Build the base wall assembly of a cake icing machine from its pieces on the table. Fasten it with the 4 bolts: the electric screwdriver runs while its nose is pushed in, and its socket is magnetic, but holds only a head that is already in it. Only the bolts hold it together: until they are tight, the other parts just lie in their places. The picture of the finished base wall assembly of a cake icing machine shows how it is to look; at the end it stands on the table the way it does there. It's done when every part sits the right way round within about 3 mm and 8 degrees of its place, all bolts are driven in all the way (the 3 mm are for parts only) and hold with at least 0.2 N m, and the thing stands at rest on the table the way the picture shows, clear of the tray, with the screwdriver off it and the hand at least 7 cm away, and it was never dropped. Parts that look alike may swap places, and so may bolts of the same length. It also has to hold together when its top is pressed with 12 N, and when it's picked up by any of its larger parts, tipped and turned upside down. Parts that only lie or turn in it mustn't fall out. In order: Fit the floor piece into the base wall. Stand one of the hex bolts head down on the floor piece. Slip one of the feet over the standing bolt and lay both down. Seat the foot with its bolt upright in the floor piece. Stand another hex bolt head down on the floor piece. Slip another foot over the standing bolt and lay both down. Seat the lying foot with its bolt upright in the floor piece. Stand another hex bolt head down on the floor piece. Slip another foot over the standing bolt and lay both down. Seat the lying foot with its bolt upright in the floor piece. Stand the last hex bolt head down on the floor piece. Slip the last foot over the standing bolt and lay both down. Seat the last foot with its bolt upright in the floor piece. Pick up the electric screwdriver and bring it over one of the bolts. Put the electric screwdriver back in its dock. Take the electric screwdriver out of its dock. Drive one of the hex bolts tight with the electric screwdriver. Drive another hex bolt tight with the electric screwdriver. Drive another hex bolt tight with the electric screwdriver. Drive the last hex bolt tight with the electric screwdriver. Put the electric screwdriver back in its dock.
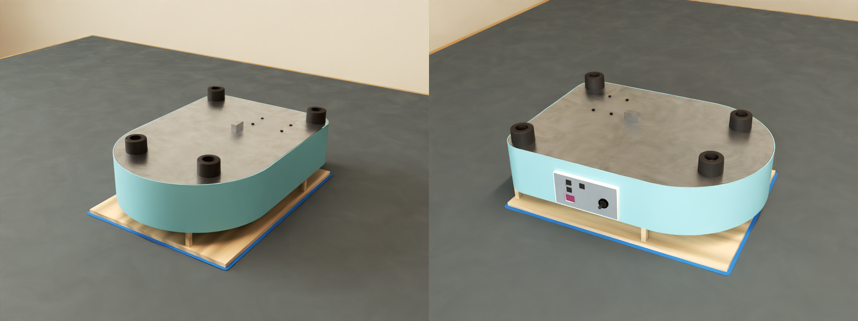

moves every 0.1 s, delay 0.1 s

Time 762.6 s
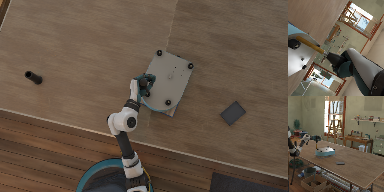C579 R509753314584521550448505585000t515544622i521550625m504546623r487547621l473553609e493777202

R503486498l500499500
R508490497l501499500
R511493495
R511495495
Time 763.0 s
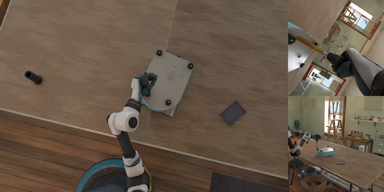C579 R512748314584521550448504585000t515544622i521550625m504546623r487547621l473552609e494776204

R508496496
Rl500499500
hold
hold
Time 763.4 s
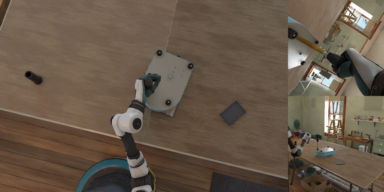C579 R515748313584521550448504585000t515544622i521550625m504546623r487547621l473552609e499776204

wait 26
Rl500499499
hold
Rl500499500
hold
hold
hold
hold
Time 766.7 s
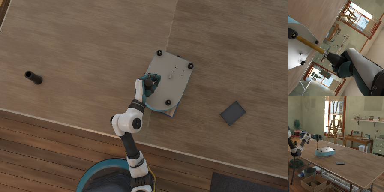C579 R515748313584521550448504585000t515544622i521550625m504546623r487547621l472551609e499776204

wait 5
Rt508517493l501499499
hold
hold
hold
R500499499l499501500
R500502500
R500505501501500500500
R500505500
R500503499l501500500
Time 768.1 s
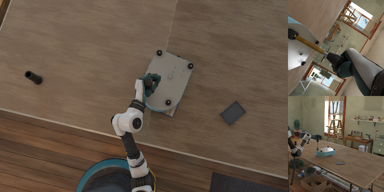C579 R515749313584521550448504585000t515544622i521550625m504546623r487547621l472552608e499776203

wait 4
Rt509517493l499500500
hold
hold
hold
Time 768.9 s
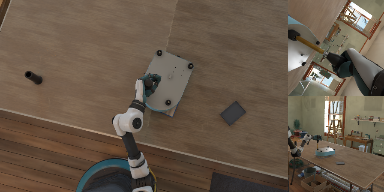C579 R515751313584520550448503586000t515544622i521550625m504546623r487547621l473552608e500776202

Rl501500500
hold
hold
hold
hold
Rl499500500
hold
hold
hold
Rl501500500
hold
hold
hold
hold
hold
Rl499500500
hold
hold
hold
Rl501499500
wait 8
Rl499500500
hold
hold
Rl501499500
hold
hold
hold
hold
R499498499
R498499500
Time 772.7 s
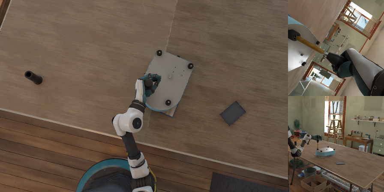C579 R515751313584520550448503586000t515544622i521550625m504546623r487547621l473552609e499776202

hold
R499498500
R500498499
R500499499
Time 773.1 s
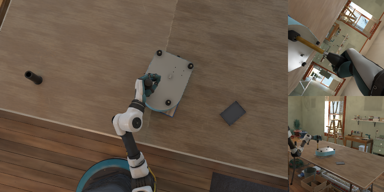C579 R515751314584520550448504586000t515544622i521550625m504546623r487547621l473552609e499776203

R499500498
R499500498
hold
hold
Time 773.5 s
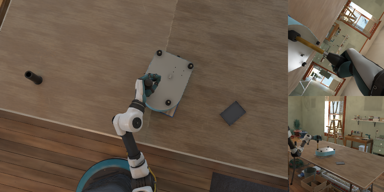C579 R515751314584520550448503586000t515544622i521549625m504546623r487547621l473552609e499776202

Rt509518493
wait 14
Rl499500500
hold
Rl500499500
hold
hold
hold
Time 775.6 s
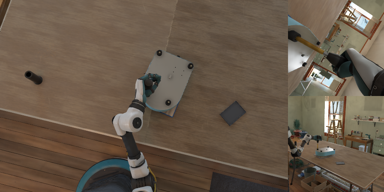C579 R515751314584521550448504585000t515543622i521549625m504546623r487547621l472552609e499776203

Rl501498500
hold
Rl502498499
Rt509519492l502498499
hold
Rl501500500
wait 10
Rl500499500
hold
hold
hold
hold
hold
Rl502498499
hold
hold
Rl501500500
R499498499
R499498497
hold
R499498497
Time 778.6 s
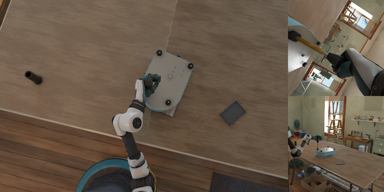C579 R515752313584521550448504585000t515543622i521549625m504546623r487547621l473551609e499776202

R500497497
R501497497
R502497497
R502497498
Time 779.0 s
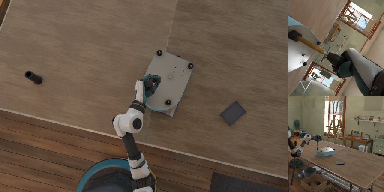C579 R515751313584520550448504585000t515543622i521549625m504546623r487547621l473551609e500776202

R502497499
R501497500l499500500
R501498501
R500498501l500499500
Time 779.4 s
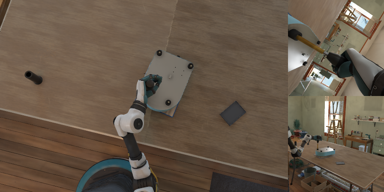C579 R516751313584520550448503586000t515543622i521549625m504546623r487547621l472551609e501776202

hold
Rl502499500
Rl502499499
hold
Rl500499500
Rl500501500
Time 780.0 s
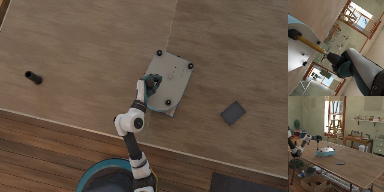C579 R516751313584520550448503586000t515543622i521549625m504546623r487547621l473551609e501776202

hold
Rl501499500
Rl501500500
R500498499
Rl500499500
Rl499500500
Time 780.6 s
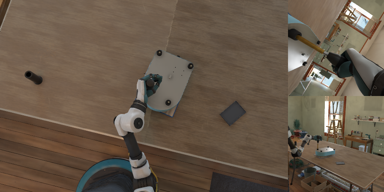C579 R516751314584520550448503586000t515543622i521549625m504546623r487547621l473552609e501776202

hold
Rl501499500
hold
hold
hold
hold
hold
hold
hold
hold
Rl501498499
hold
hold
Rl501500500
Rl500501500
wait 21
R499497499
R499497500
R498497501
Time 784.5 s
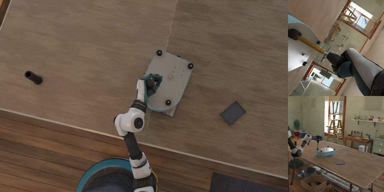C579 R516751314584520550448503586000t515543622i521549625m504546623r487547621l473551609e501776202

R498497501
R497497500
R497497500
R496497499
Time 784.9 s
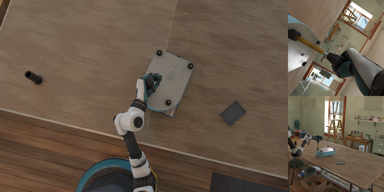C579 R516751314584520550448504586000t515543622i521549625m504546623r487547621l473552609e501776203

hold
R497498497
R498498497
R498498496
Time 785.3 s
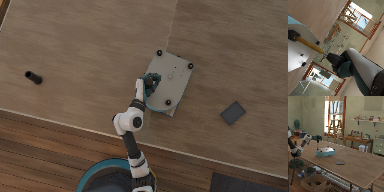C579 R515751314584520550448504585000t515543622i521549625m504546623r487547621l473552609e500776203

hold
R500498497
R501498497
hold
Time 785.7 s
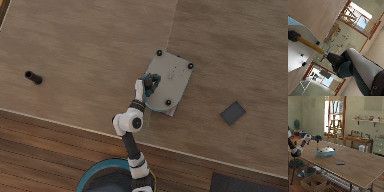C579 R515751314584520550448503585000t515543622i521549625m504546623r487547621l473552609e499776202

R501498499
hold
R500498500
R499498500
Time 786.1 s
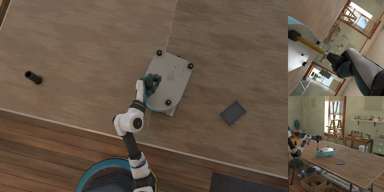C579 R516751314584520550448503586000t515543622i521549625m504546623r487547621l473552609e500776202

hold
R498499499
hold
hold
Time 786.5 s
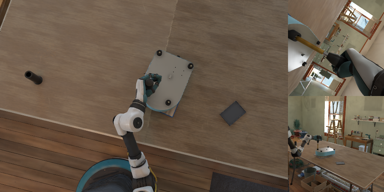C579 R516751314584520550448504586000t515543622i521549625m504546623r487547621l473552609e500776202

hold
hold
hold
hold
hold
hold
hold
hold
hold
Rt510518492
hold
hold
hold
Rt509518493
hold
hold
hold
hold
hold
Rt510519492
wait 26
R499496499
R499493499
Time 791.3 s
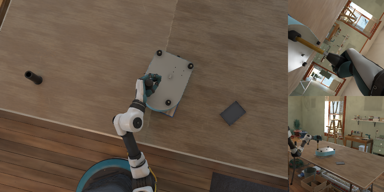C579 R515751314584520550448504585000t515543622i521549625m504546623r487547621l473552609e500776202

R498489498
R498486498
R498488497
R499492498
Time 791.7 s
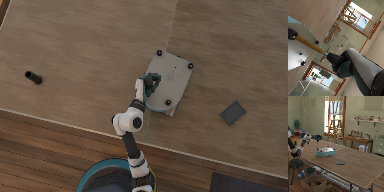C579 R515749314584520550448504586000t515543622i521549625m504546623r487547621l473552609e499776203

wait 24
Rt509518492
hold
hold
Rt509518493
hold
hold
Rl501500500
hold
hold
hold
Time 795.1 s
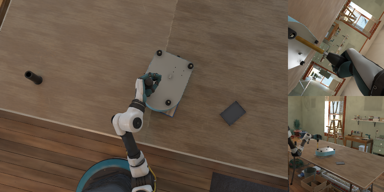C579 R515748314584520550448503586000t515543622i521549625m504545623r487547621l473552609e499775204

hold
Rl499500500
hold
hold
Rl501500500
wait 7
R502498497l499500500
R506498496
R510499495
R512500495l501499500
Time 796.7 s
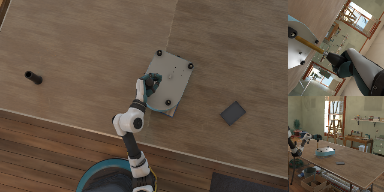C579 R516748313584520550448503586000t515543622i521549625m504545623r487547621l472553609e501775203

R510503495
R505506496
R501508497
R500508499
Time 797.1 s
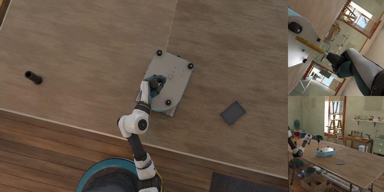C579 R520749312584520550448503585000t515543622i521549625m504545623r487547621l473552609e507775201

R500506500
R500504499
R500501498
Rl500499500
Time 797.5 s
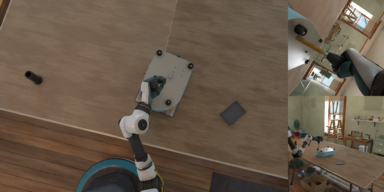C579 R521753312584520550448503586000t515543622i521549625m504545623r487547621l473552609e507776199

R499498499
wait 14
Rl501499499
hold
hold
Rl500501500
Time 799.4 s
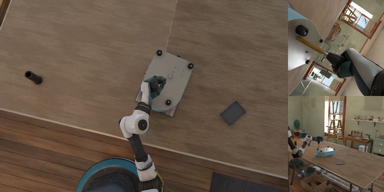C579 R521754312584520550448503586000t515543622i521549625m504545623r487547621l473551608e507776199

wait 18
Rl499500500
hold
hold
Rl501500500
hold
hold
hold
hold
hold
R498498499
R497498499
Rl499500500
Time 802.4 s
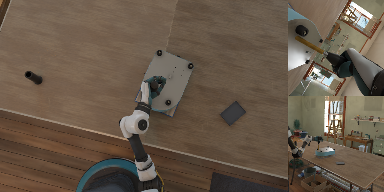C579 R521754312584520550448503586000t515543622i521549625m504545623r487547621l473553609e507776199

R497497499
hold
Rl501500500
R499498499
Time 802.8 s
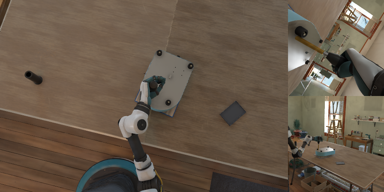C579 R520754312584520550448503586000t515543622i521549625m504545623r487547621l472553609e506776199

hold
hold
R499497499
Rl499500500
hold
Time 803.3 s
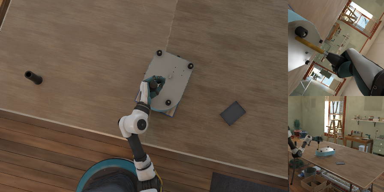C579 R520754312584520550448503586000t515543622i521549625m504545623r487547621l473553609e506776199

hold
Rl501499500
hold
hold
hold
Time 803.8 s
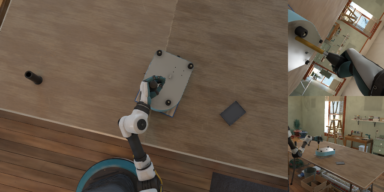C579 R520754312584520550448503586000t515543622i521549625m504545623r487547621l473553609e506776200

hold
hold
Rl499500500
hold
hold
Rl501499500
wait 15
Rl500499500
hold
hold
hold
hold
R499497499501500501500
hold
hold
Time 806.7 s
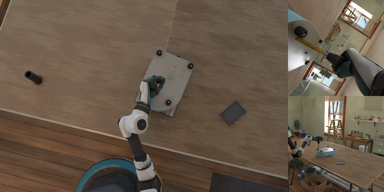C579 R520754312584520550448503586000t515543622i521549625m504545623r487547621l472552609e506776200

R499498498
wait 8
R498497499
hold
hold
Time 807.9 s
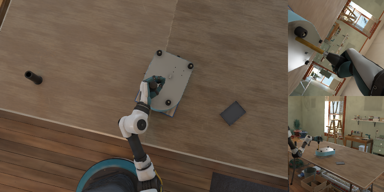C579 R520754312584520550448503586000t515543622i521549625m504545623r487547621l472552609e506776199

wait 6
Rl501499500
hold
hold
hold
Rl501498499
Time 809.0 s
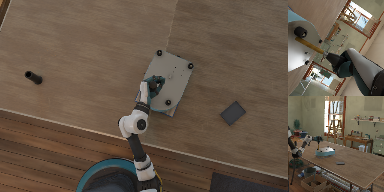C579 R520754312584519550448503586000t515543622i521549625m504545623r487547621l473552609e506776199

hold
hold
Rl500501500
hold
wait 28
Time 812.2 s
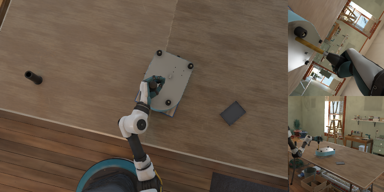C579 R520754312584519550448503586000t515543622i521549625m504545623r487547621l473552609e506776199

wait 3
Rl499500500
hold
R500498498
Rl501499500
R500499498
R499500499
R499501499
